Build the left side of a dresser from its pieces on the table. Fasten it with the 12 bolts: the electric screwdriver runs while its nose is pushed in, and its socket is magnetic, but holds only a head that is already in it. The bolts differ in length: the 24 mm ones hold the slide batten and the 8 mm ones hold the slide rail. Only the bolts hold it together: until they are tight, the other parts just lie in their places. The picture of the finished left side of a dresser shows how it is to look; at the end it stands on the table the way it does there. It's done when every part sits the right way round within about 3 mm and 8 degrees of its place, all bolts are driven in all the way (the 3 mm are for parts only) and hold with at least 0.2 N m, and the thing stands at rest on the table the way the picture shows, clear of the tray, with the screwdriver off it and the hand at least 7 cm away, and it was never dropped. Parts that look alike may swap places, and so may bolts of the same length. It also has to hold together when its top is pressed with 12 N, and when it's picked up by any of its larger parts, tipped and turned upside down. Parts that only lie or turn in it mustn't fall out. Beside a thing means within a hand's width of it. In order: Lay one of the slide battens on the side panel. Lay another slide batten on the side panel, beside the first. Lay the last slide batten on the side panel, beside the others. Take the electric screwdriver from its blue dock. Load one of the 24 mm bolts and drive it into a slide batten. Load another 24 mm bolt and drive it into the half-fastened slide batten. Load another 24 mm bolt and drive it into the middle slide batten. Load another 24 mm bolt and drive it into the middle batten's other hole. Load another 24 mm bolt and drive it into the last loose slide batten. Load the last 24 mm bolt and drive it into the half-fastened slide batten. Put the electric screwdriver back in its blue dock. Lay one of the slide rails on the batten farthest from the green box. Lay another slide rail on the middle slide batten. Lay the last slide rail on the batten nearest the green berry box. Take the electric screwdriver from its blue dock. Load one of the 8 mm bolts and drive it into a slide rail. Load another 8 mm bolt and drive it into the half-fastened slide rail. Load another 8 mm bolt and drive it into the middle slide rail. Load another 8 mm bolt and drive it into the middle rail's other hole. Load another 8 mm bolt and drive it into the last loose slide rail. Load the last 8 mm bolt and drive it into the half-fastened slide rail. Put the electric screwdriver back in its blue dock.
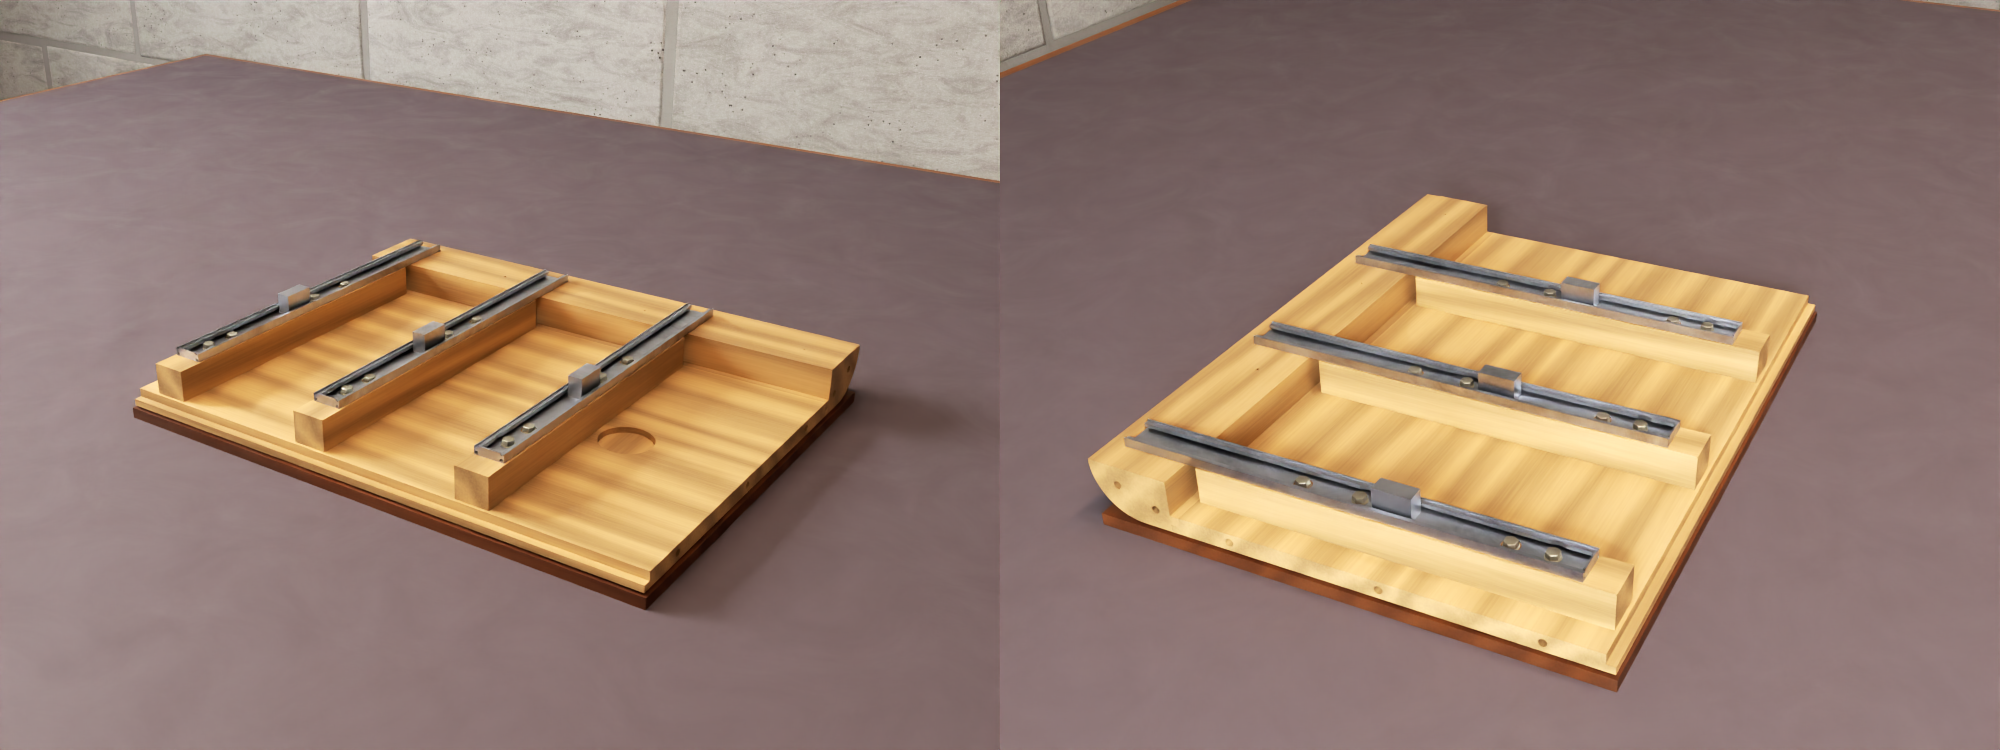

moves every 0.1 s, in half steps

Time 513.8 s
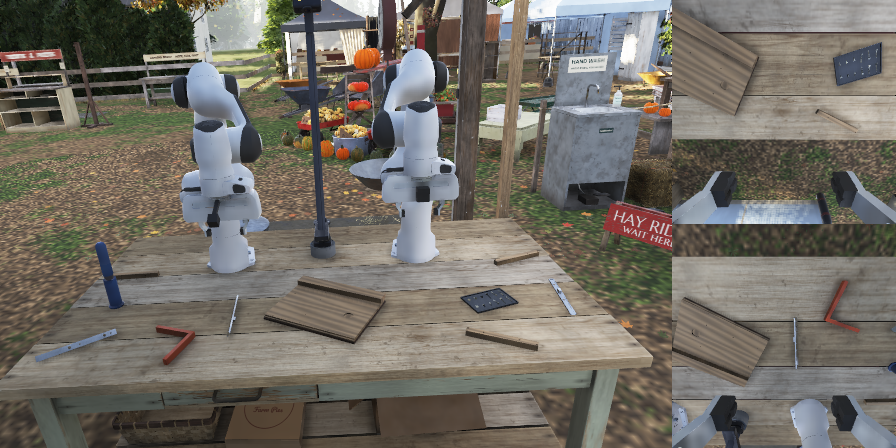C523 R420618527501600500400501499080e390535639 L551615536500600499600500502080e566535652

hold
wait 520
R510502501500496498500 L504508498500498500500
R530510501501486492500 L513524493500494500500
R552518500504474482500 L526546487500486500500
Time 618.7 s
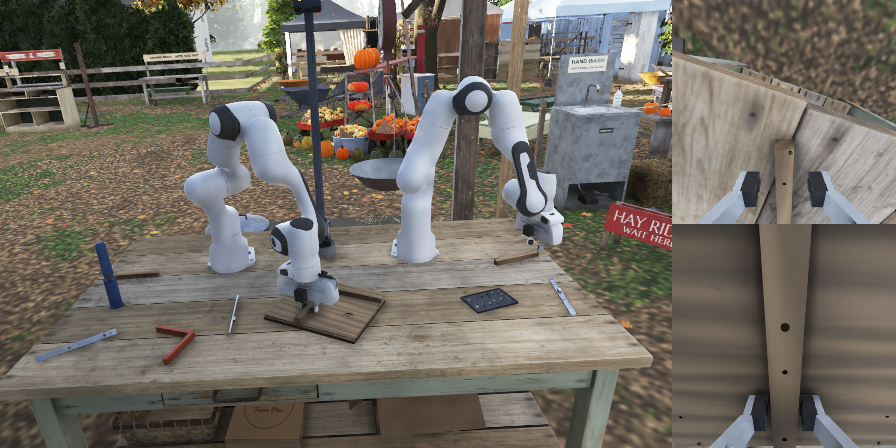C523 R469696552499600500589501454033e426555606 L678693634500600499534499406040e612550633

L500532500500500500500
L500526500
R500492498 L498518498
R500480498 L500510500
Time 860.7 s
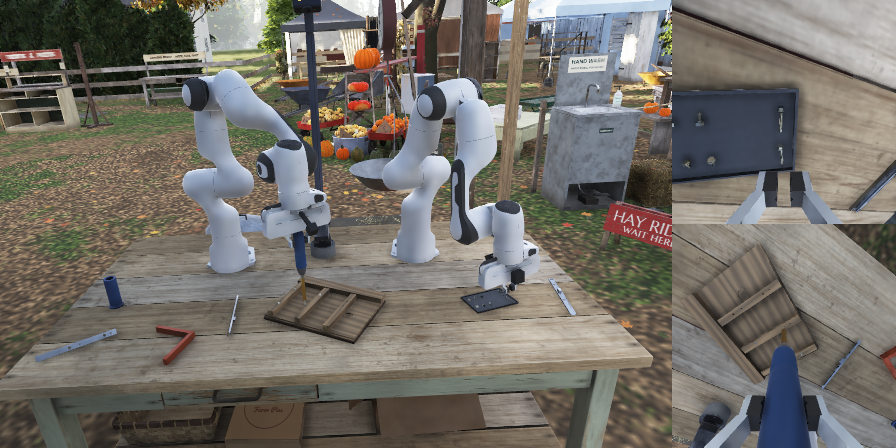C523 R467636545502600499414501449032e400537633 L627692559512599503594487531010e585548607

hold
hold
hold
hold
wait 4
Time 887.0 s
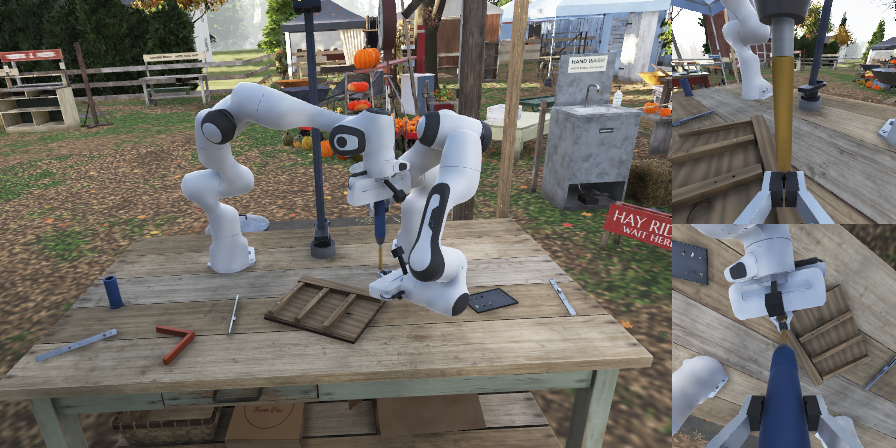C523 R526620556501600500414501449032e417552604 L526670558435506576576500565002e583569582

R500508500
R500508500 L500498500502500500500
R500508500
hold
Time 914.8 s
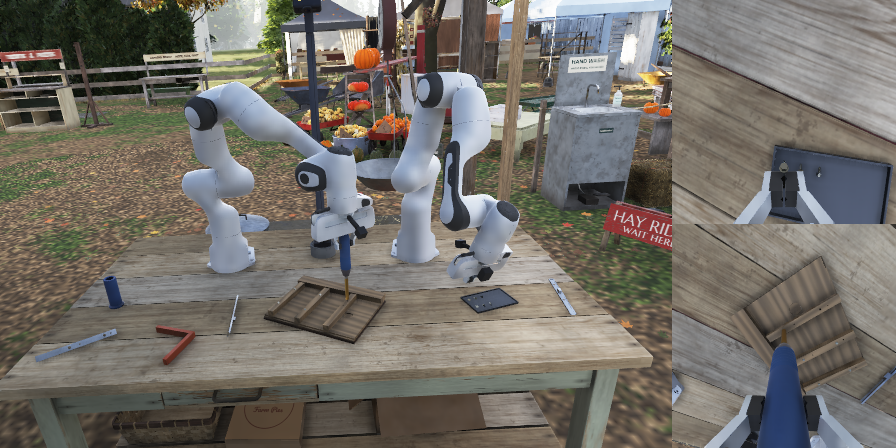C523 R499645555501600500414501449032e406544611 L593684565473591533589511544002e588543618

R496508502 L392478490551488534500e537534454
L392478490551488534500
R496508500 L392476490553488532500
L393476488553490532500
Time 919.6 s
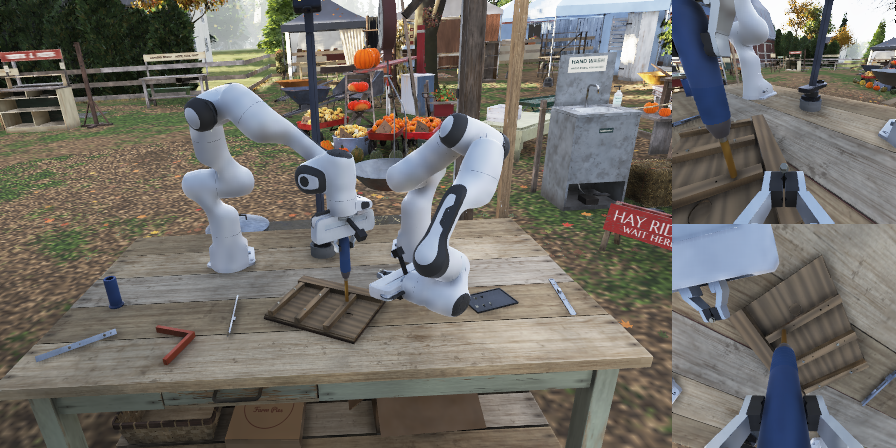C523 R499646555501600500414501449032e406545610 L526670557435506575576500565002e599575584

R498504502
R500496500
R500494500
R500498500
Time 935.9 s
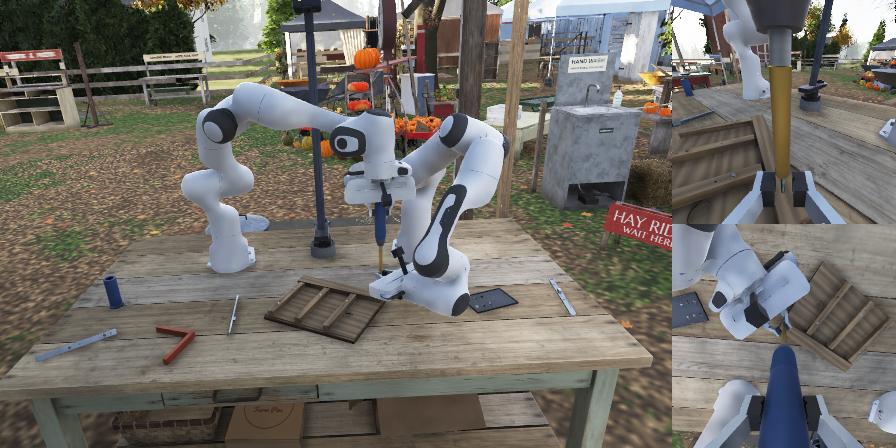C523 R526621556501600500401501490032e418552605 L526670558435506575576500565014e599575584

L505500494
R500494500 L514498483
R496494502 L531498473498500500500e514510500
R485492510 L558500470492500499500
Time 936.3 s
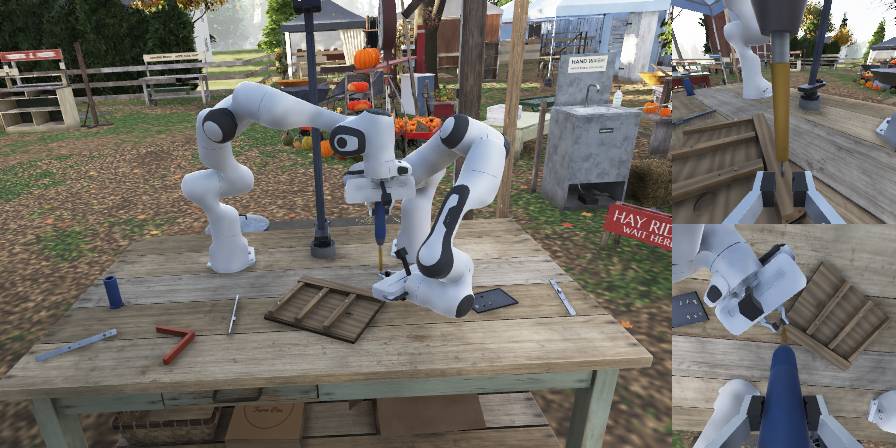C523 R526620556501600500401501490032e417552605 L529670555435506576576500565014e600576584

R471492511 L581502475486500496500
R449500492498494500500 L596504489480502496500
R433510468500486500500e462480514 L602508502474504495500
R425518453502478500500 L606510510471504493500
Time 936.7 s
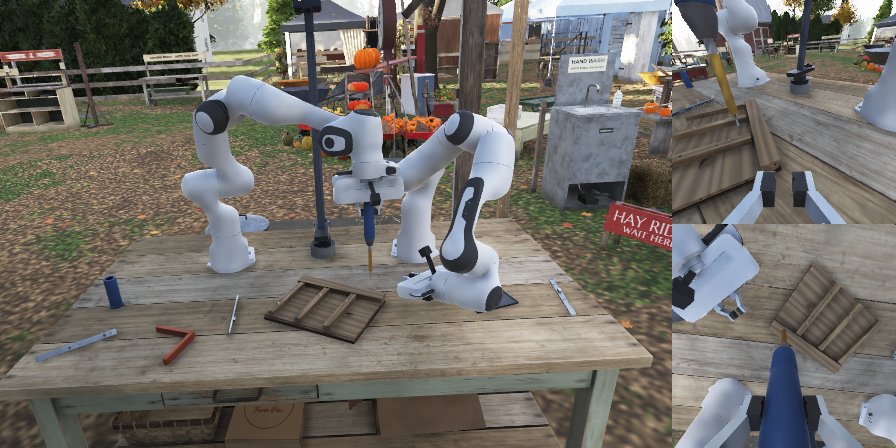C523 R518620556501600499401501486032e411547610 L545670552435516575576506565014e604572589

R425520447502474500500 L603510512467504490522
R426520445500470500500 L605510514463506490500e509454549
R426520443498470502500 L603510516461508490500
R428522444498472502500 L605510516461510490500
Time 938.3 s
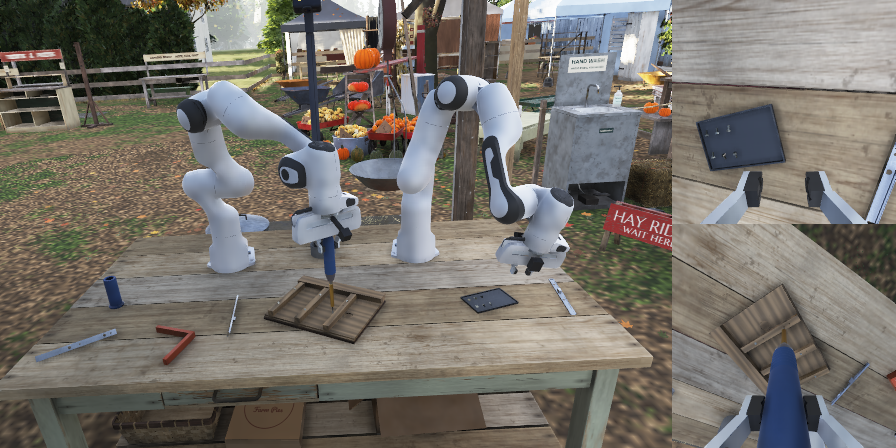C523 R488636534501600500414501449032e402545607 L636679563480595524598519508036e601546623

L607510512474516481500e532510522
L605512512476514483500
L601518511478512485500
L593522511481510486500
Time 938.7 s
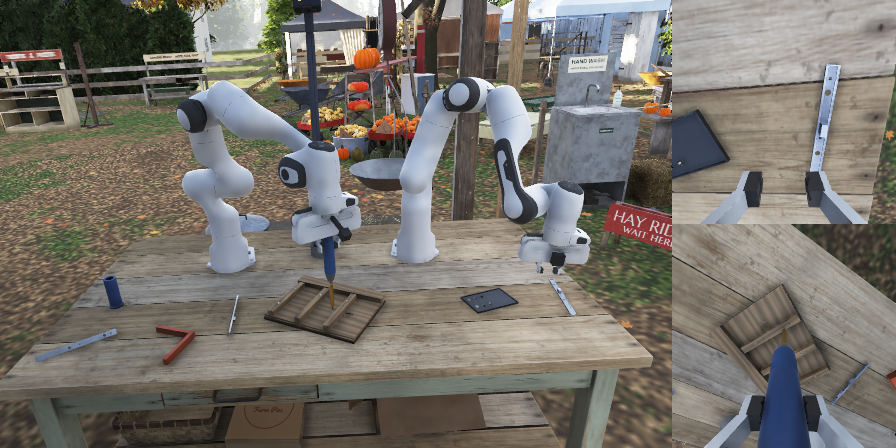C523 R488636534501600500414501449032e402545607 L661681566495600506600506492036e609549627

L574528508487506488500
L542532505493502493500
L514530500
L500518498498500498500
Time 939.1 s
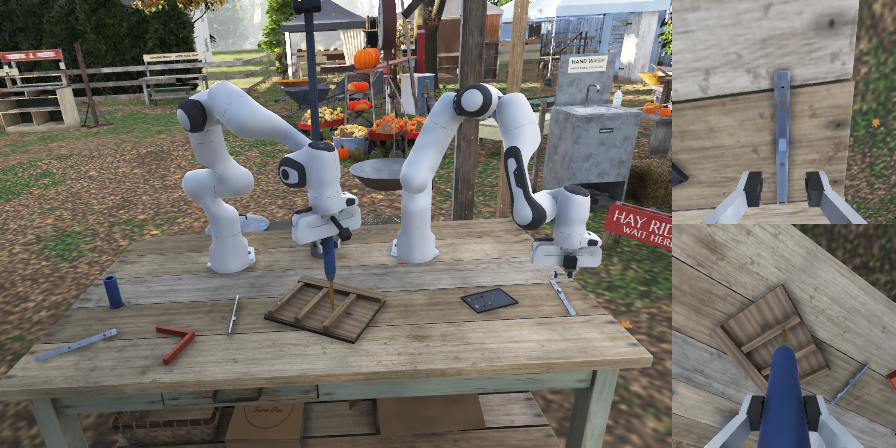C523 R488636534501600500414501449032e402545607 L672687568500600500599500489036e616554627

hold
L500500500
R500498500
hold
hold
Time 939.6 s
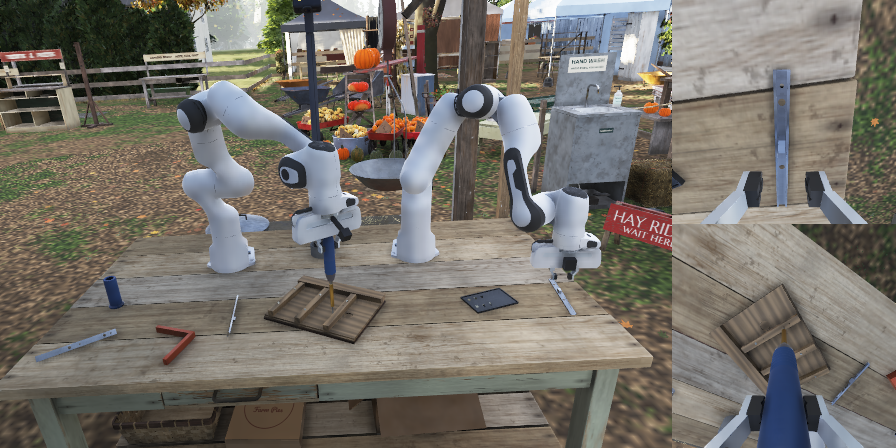C523 R488636534501600500414501449032e402545607 L672688567501600499599499489036e616554627

hold
hold
hold
hold
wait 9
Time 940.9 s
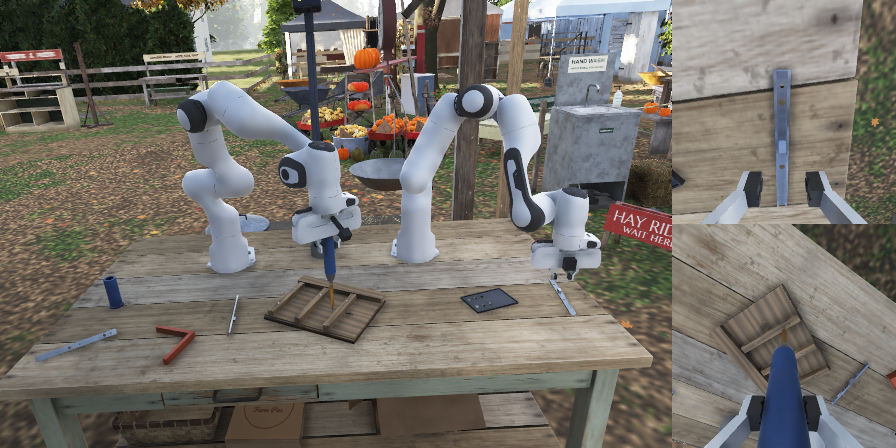C523 R488636534501600500414501449032e402545607 L672688567501600499599499489036e616554627

hold
hold
hold
hold
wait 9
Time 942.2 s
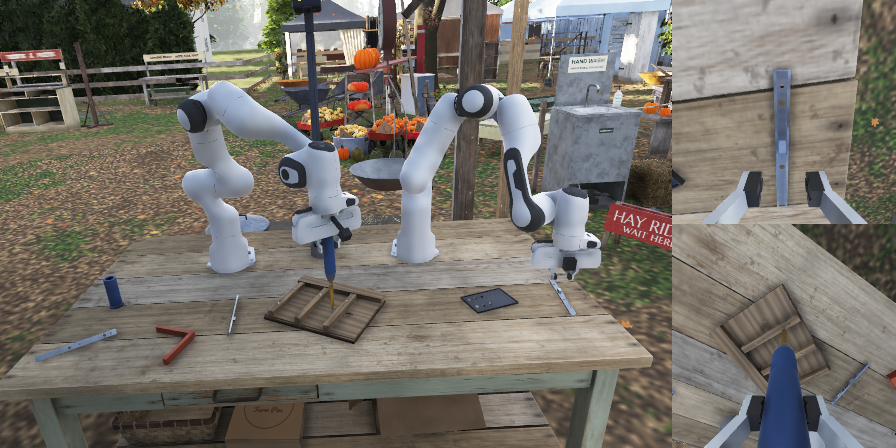C523 R488636534501600500414501449032e402545607 L672688567501600499599499489036e616554627

hold
R500504502
R500508502
R500510502
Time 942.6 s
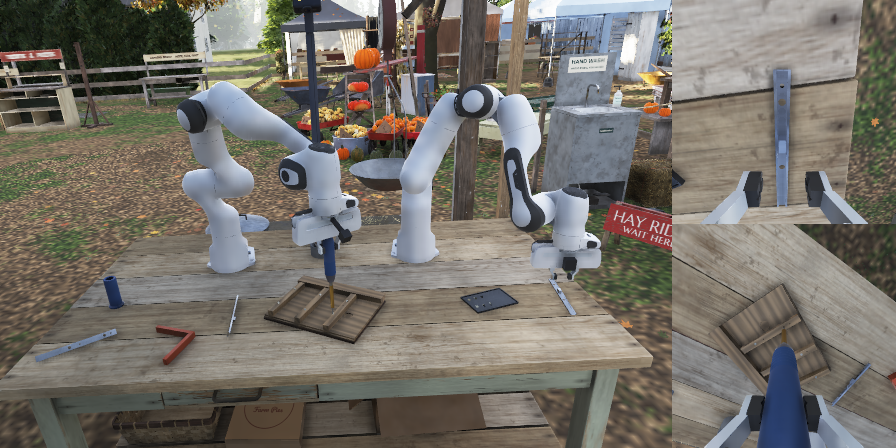C523 R488637534501600500414501449032e402545607 L672688567501600499599499489036e616554627

R500510500
R500508500
R500504500
R500502500
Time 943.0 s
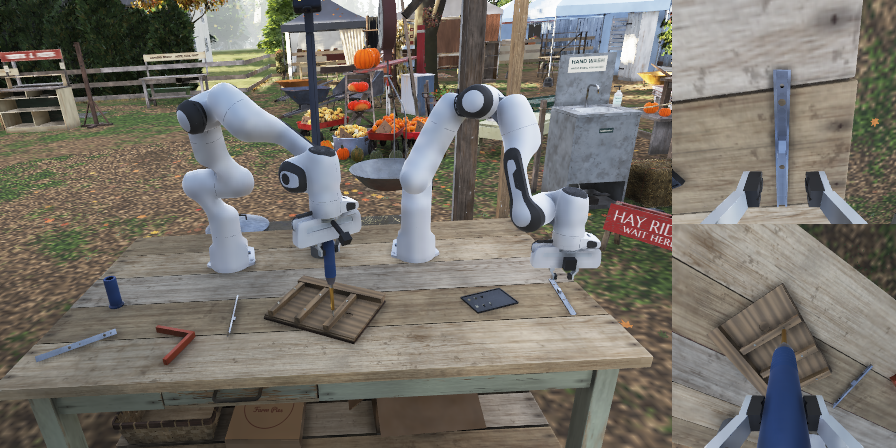C523 R488639534501600500414501449032e402546606 L672688567501600499599499489036e616554627

hold
R500502500
R500502502
R500506502
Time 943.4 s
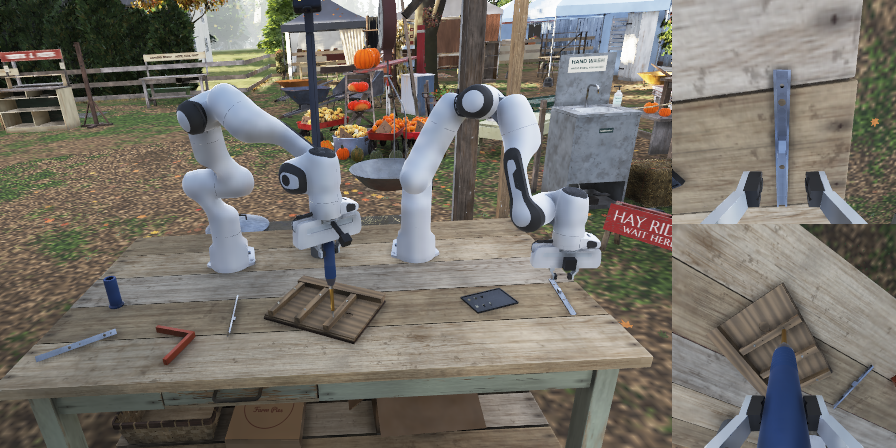C523 R488640534501600500414501449032e402546606 L672688567501600499599499489036e616554627

R500504500
R498504500
R498502500
R498502500
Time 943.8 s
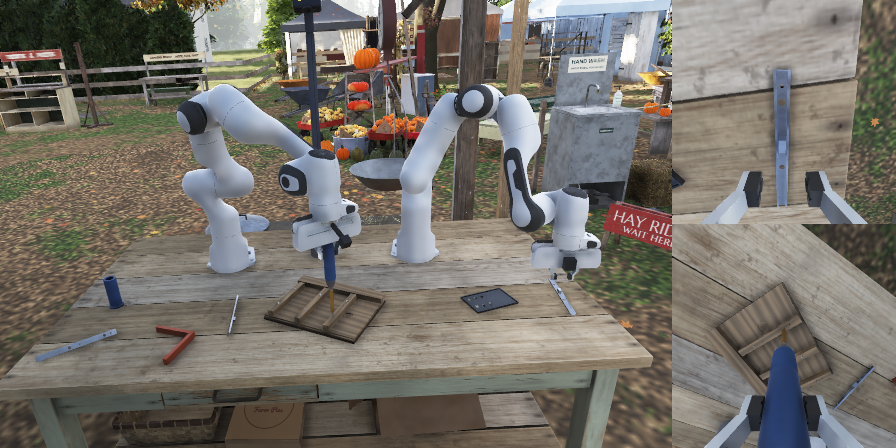C523 R488641534501600500414501449032e402546606 L672688567501600499599499489036e616554627

R500500500
hold
hold
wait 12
R500502500
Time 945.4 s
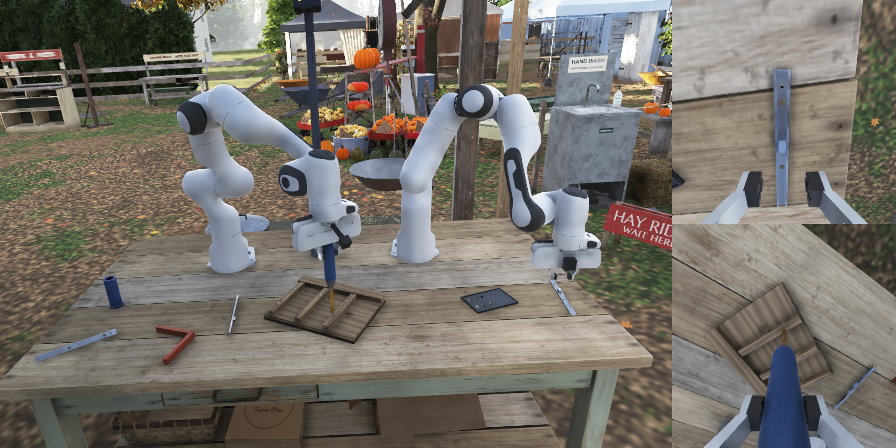C523 R488642534501600500414501449032e402546605 L672688567501600499599499489036e616554627

R500506498
R500510500
R502508500
R502506500
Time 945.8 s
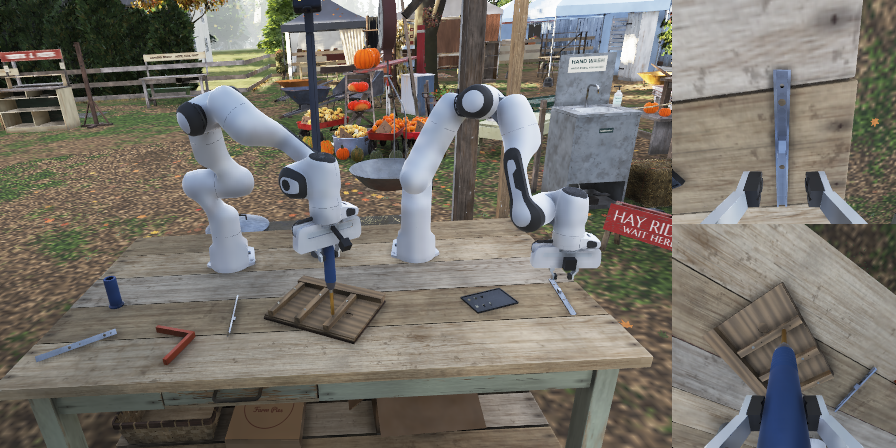C523 R488644534501600500414501449032e402547604 L672688567501600499599499489036e616554627

R500504500
R498504500
R498506500
R498510500
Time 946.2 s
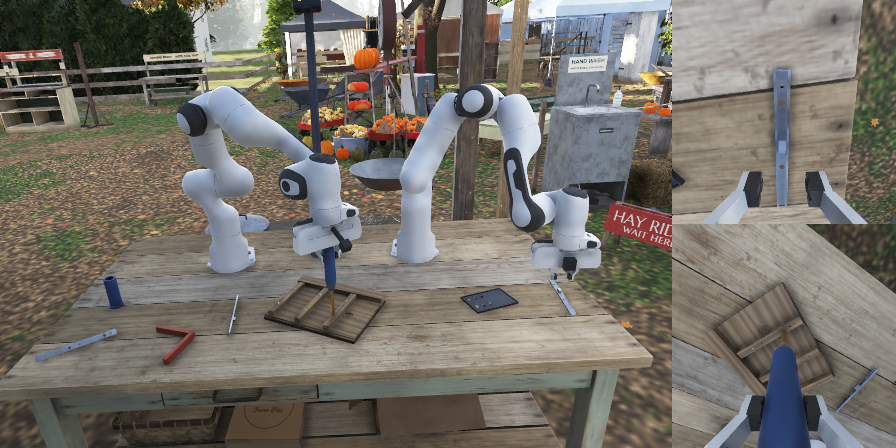C523 R488644534501600500414501449032e402547604 L672688567501600499599499489036e616554627

R500510502
R500510502
hold
R500508500
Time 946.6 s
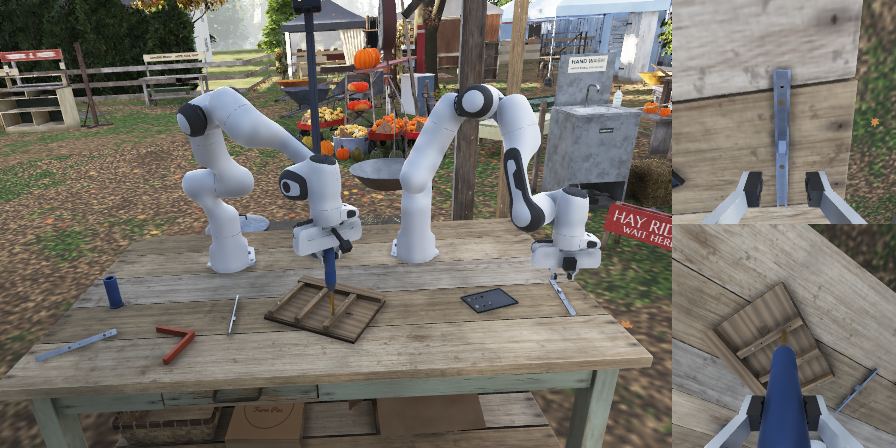C523 R488645534501600500414501449032e402547604 L672688567501600499599499489036e616554627

R500508502
hold
R498508504
hold
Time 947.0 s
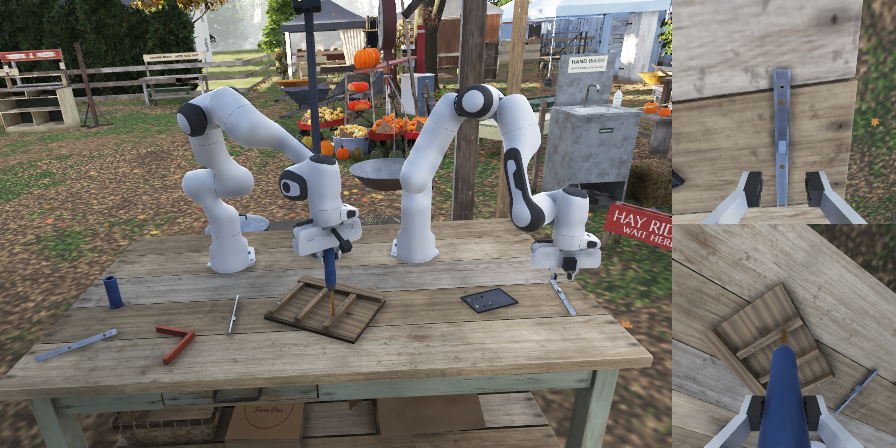C523 R488645534501600500414501449032e402547604 L672688567501600499599499489036e616554627

R496508502
hold
R498508500
R500508500
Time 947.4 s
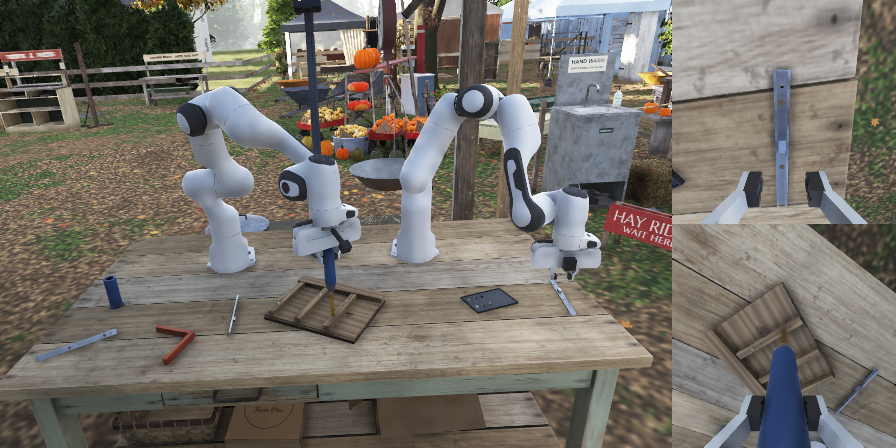C523 R488645534502600500414501449032e402547604 L672688567501600499599499489036e616554627

R500508500
R500508500
hold
R500508502
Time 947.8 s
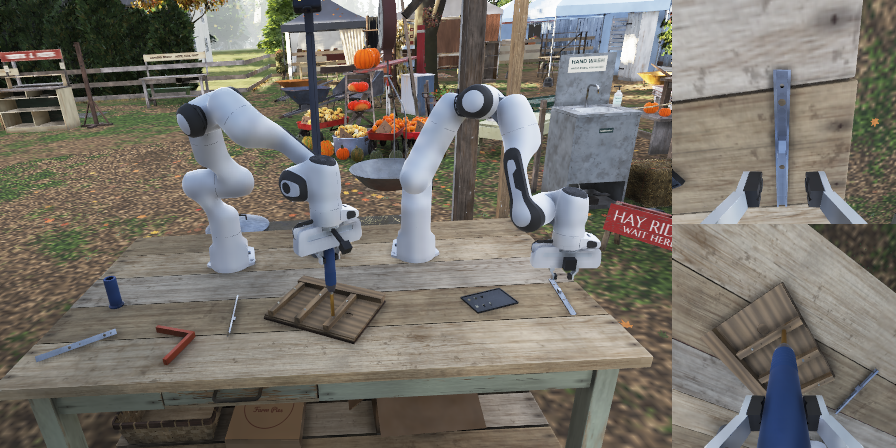C523 R488645534501600500414501449032e402548603 L672688567501600499599499489036e616554627

hold
hold
hold
hold
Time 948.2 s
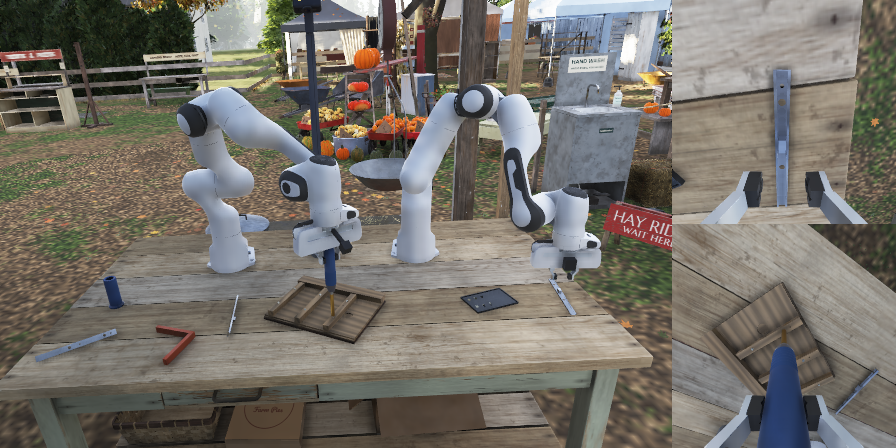C523 R488645534501600500414501449032e402547604 L672688567501600499599499489036e616554627

R500508502
hold
R498508502
hold
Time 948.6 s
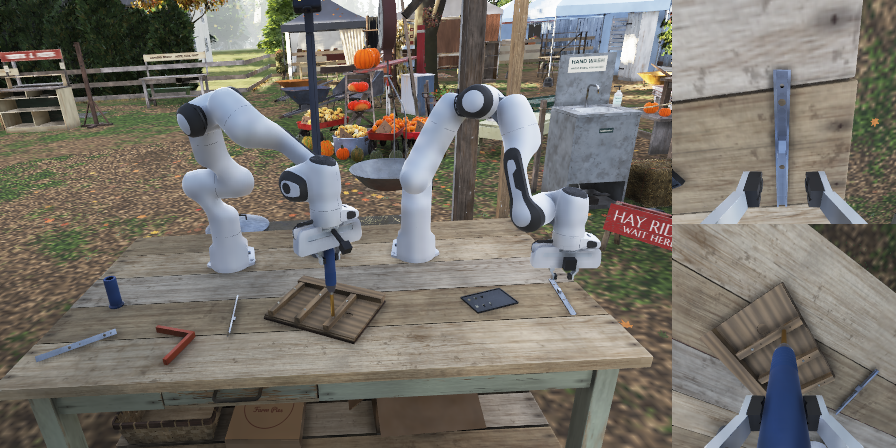C523 R488645534501600500414501449032e402547604 L672688567501600499599499489036e616554627

R498508500
hold
R500508502
R500508502
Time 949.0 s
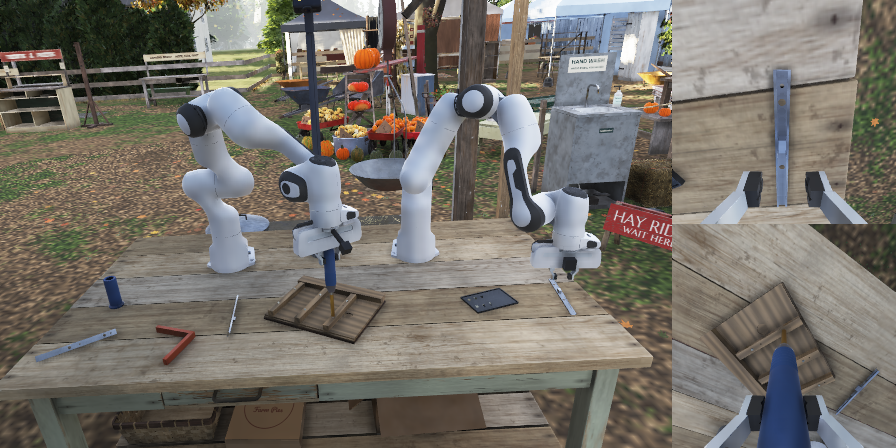C523 R488646534501600500414501449032e402548603 L672688567501600499599499489036e616554627

hold
hold
hold
R498508502
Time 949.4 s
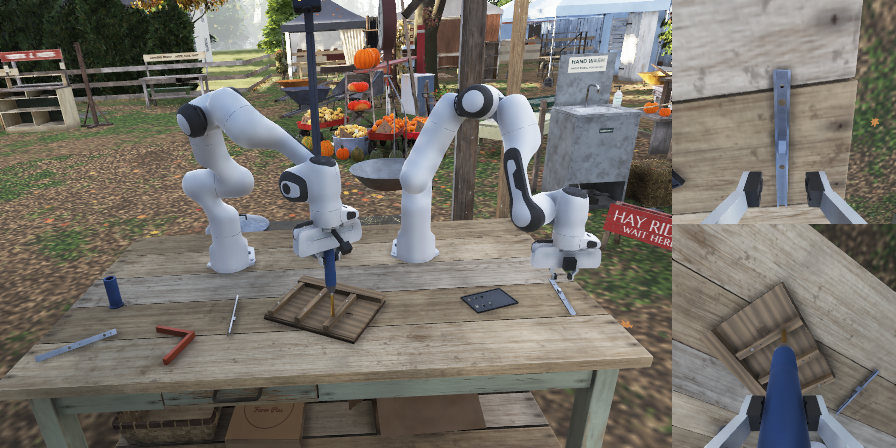C523 R488646534501600500414501449032e403548603 L672688567501600499599499489036e616554627

hold
hold
R500508502
hold
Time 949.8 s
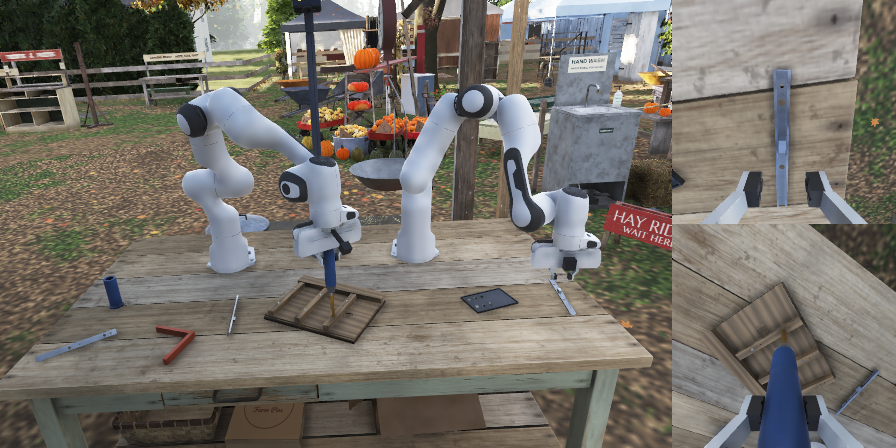C523 R488646534501600500414501449032e402548603 L672688567501600499599499489036e616554627

hold
hold
hold
hold
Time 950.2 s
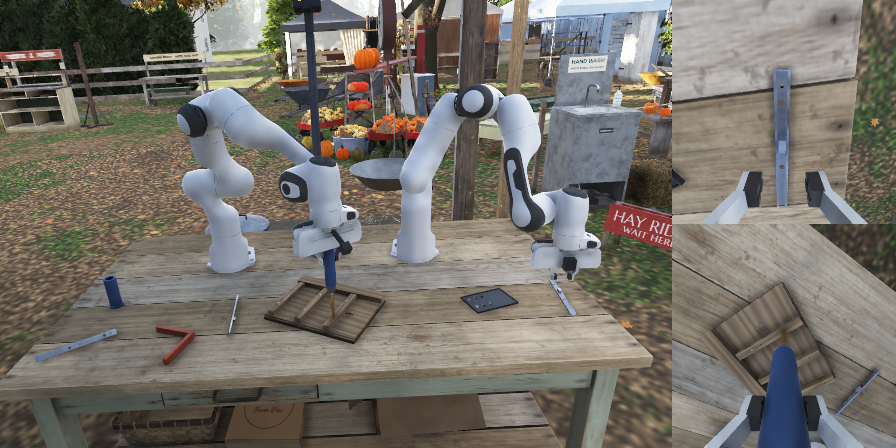C523 R488646534501600500414501449032e402548603 L672688567501600499599499489036e616554627

hold
R500508502
hold
R498508500
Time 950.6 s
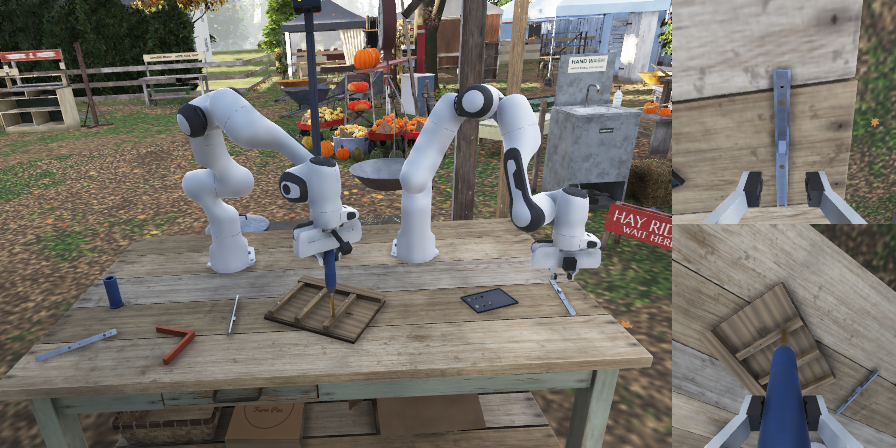C523 R488646534501600500414501449032e403548603 L672688567501600499599499489036e616554627

R498508500
hold
R500508502
hold
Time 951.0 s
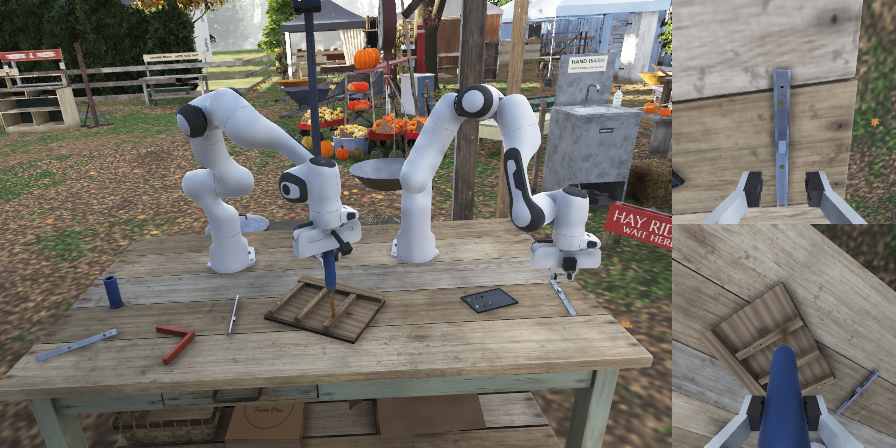C523 R488646534501600500415501448032e402548603 L672688567501600499599499489036e616554627

hold
R498510502
hold
hold
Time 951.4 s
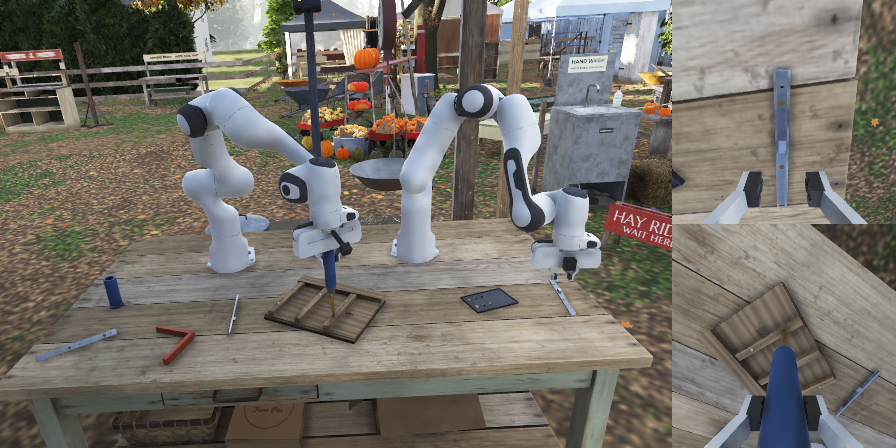C523 R488647534501600500414501449032e402548603 L672688567501600499599499489036e616554627

hold
hold
hold
R500500500
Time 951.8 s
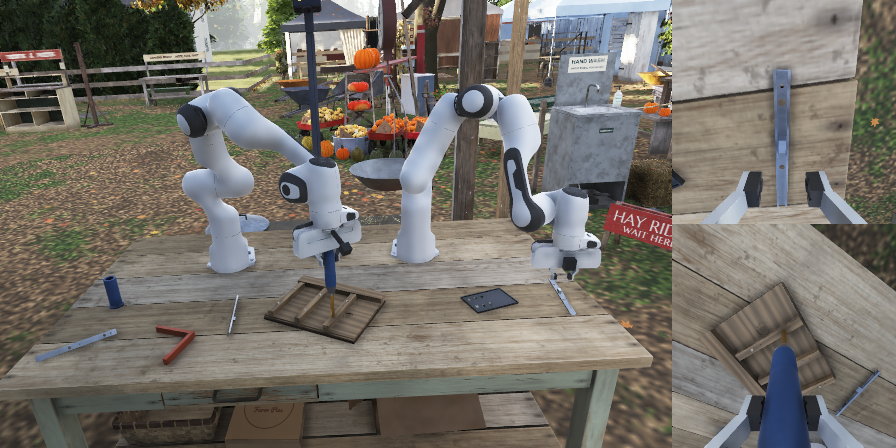C523 R488647534501600500414501449032e402548603 L672688567501600499599499489036e616554627

R502492500
R502494500
hold
R500502500
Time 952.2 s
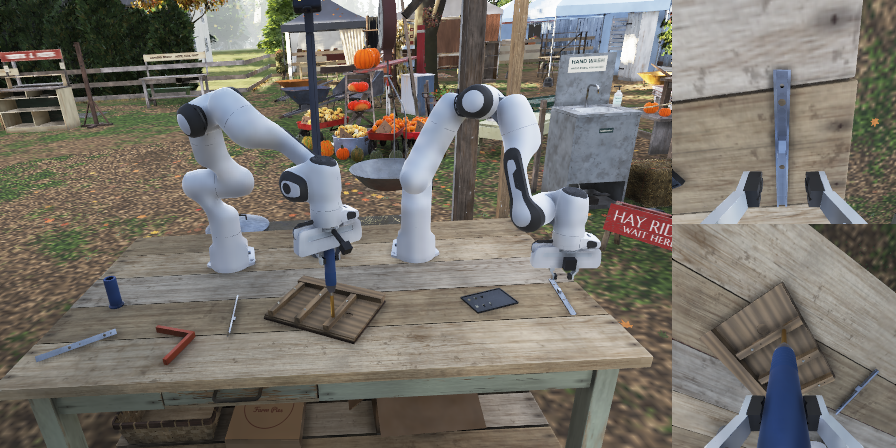C523 R488646534501600500414501449032e403548603 L672688567501600499599499489036e616554627

R500506502
R500508502
R500510502
R498510500
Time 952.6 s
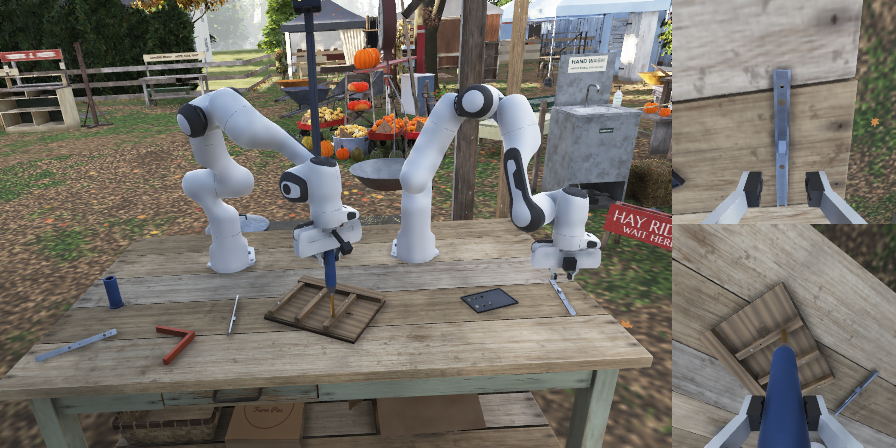C523 R488646534501600500414501448032e403548603 L672688567501600499599499489036e616554627

R498510500
hold
R500510502
hold
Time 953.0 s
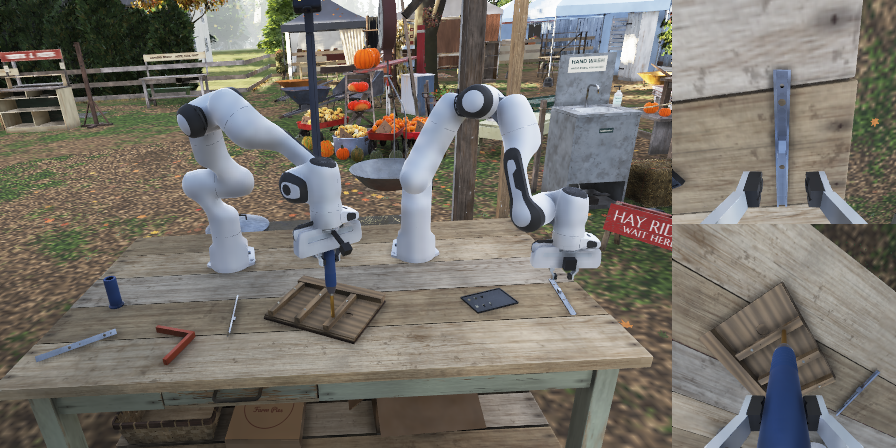C523 R488647534501600500414501449032e403548603 L672688567501600499599499489036e616554627

hold
hold
hold
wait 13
R498506500
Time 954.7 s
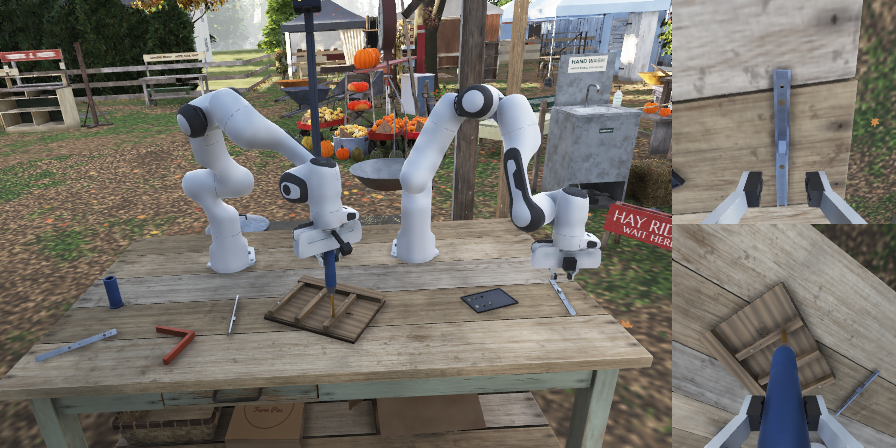C523 R488647534501600500414501449032e403548603 L672688567501600499599499489036e616554627

R498498500
R498488502
R500480502
R496466502
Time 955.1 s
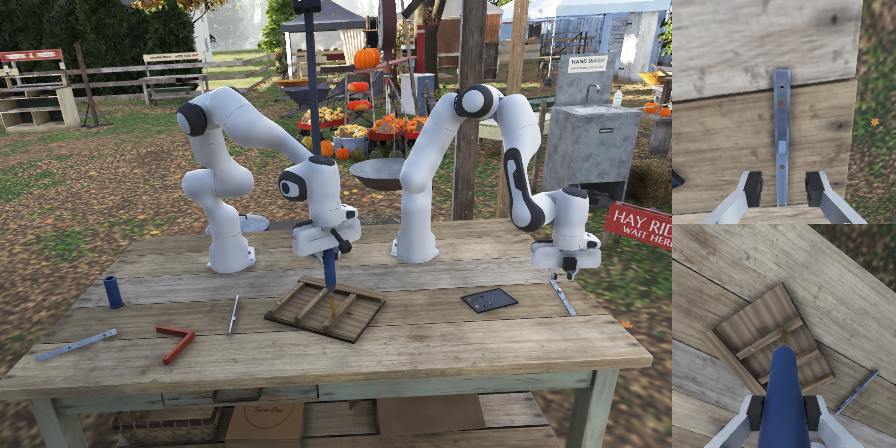C523 R488645534502600500414501449032e402547605 L672688567501600499599499489036e616554627

R480446500500502500500
R458436499500506500500
R430442498500508500500
R408456498502510500500
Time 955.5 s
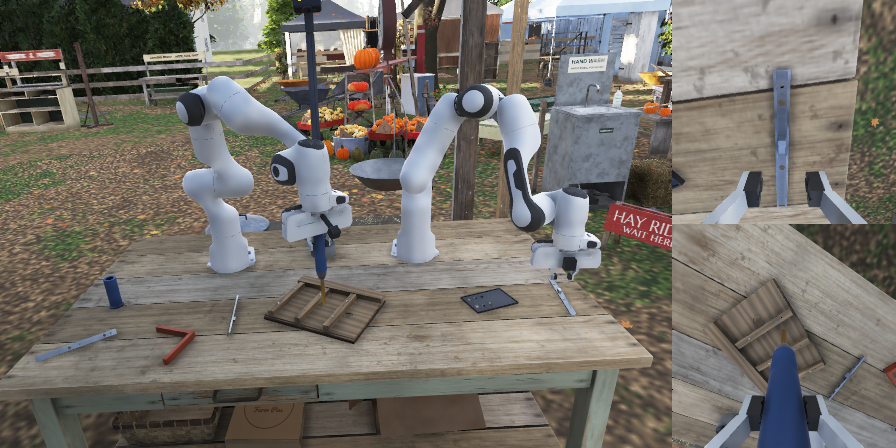C523 R479633534502600500413501452032e400541615 L672688567501600499599499489036e616554627

R396468498502512500500
R393476500500514502500
R391482500500514502500
R392484498500514502500
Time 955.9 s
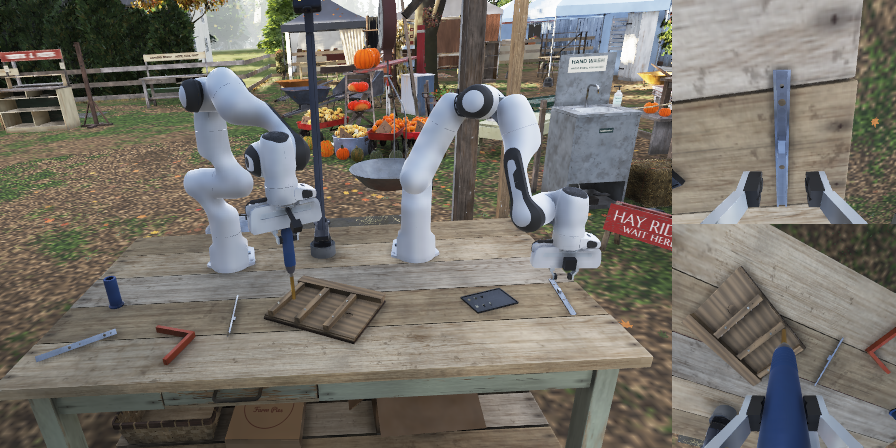C523 R460628534502600500409502459032e399537632 L672688567501600499599499489036e616554627

R392484498500514502500
R393482500500516502500e508498553
R391482504502516502500
R391484506502516502500
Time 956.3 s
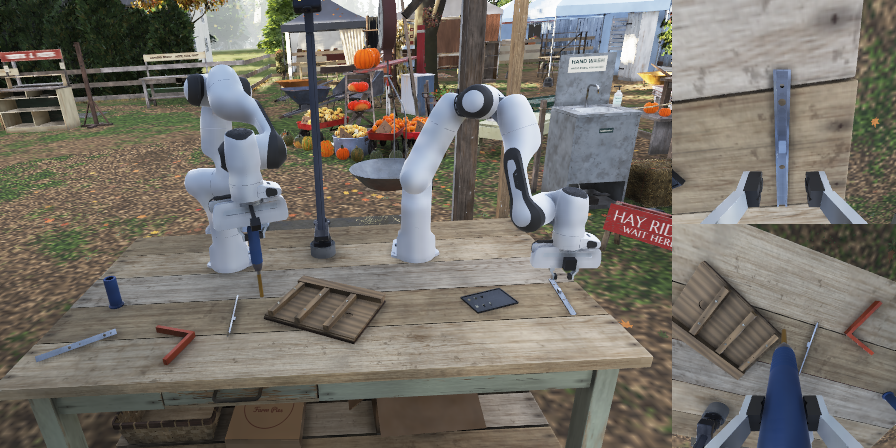C523 R434625534502600500405502470032e400536643 L672688567501600499599499489036e616554627

R392484508500518502500
R394484512500518500500
R394482514500518500500
R395482518500518502500
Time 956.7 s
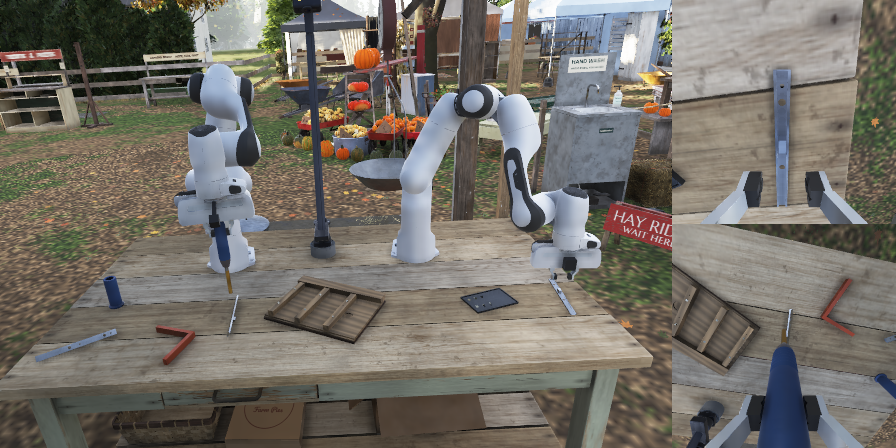C523 R411622536502600499402502483032e400536651 L672688567501600499599499489036e616554627

R397484521500518502500
R397484525500518502500e511506525
R396486527502518500500
R398484529502520502500
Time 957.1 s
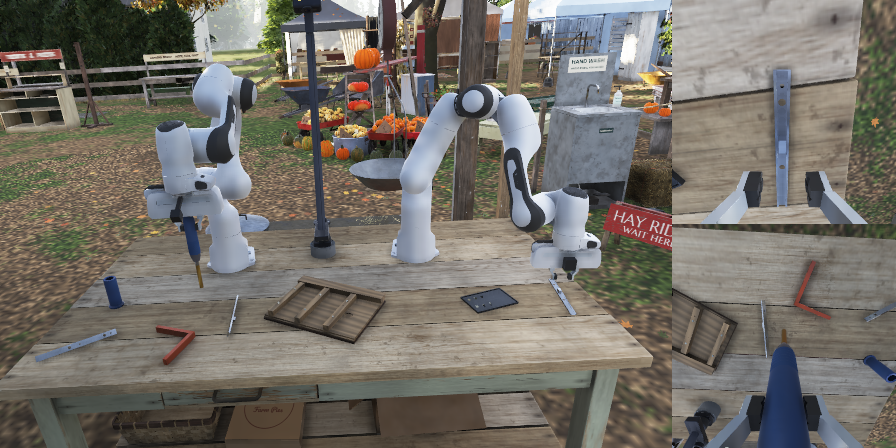C523 R389619541502600499400502496032e402538658 L672688567501600499599499489036e616554627

R396486530502520502500
R397484535500518502500
R397486539500518500500
R399486539500518500500
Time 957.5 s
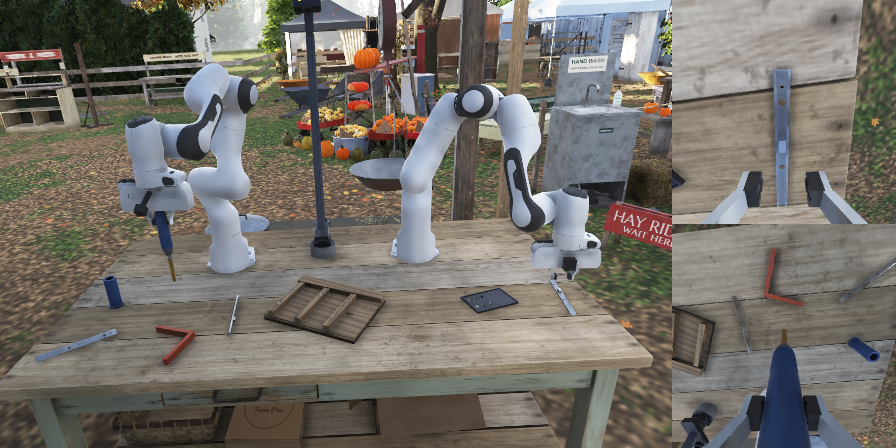C523 R367616549501600499400501510032e403538661 L672688567501600499599499489036e616554627

R401486541500518502500e510502503
R403486543500516502500
R405486544500516502500
R402488545502516500500
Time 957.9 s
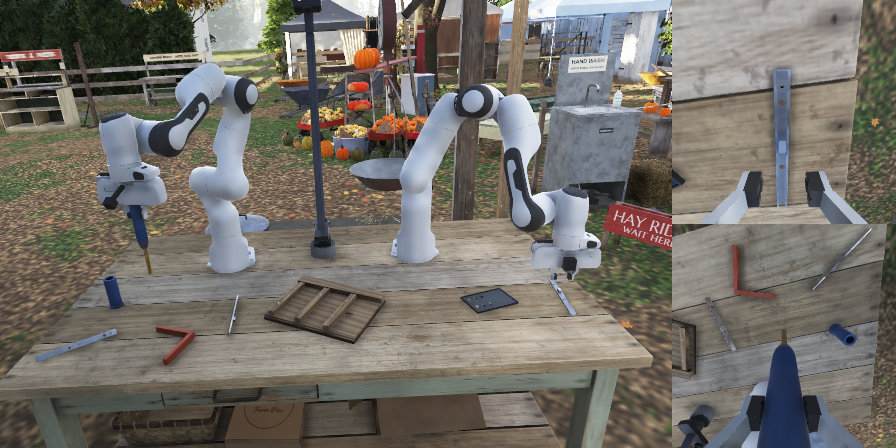C523 R346614558501600499402501522032e404539662 L672688567501600499599499489036e616554627

R402486545502516500500
R402486545500514502500
R402488545500512502500
R402492545500512502500
